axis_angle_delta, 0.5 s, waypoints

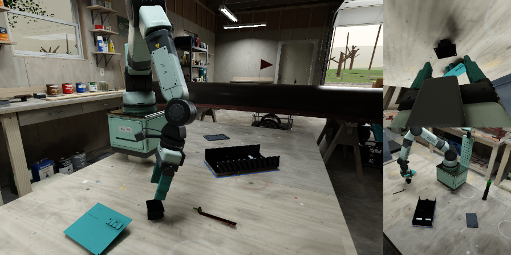R 306 -353 98, -23 -21 -95, 66 -75 1, 81. Camera 613 -800 418, -40 88 -26, 91 42 1

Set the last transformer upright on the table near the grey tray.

position: 1.3 1.5 -2.3; rotation: -0.66 0.75 0.08 20.2; gripper: 7.3
